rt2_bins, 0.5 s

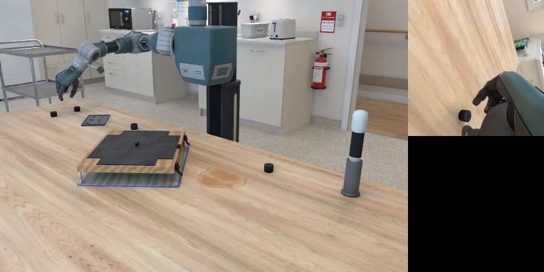R 397 -474 94, 0 -45 -90, 98 16 -8, 22, tips 15 20 124, 15 71 125, 6 44 73, -10 40 65, -21 39 59. Base. Camera 1149 1107 472, -67 -66 -32, -70 71 -1

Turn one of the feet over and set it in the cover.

0 86 95 108 84 112 76 182 127 117 130 126 141 130 128 128 130 128 127 130 128 128 130 128 128 128
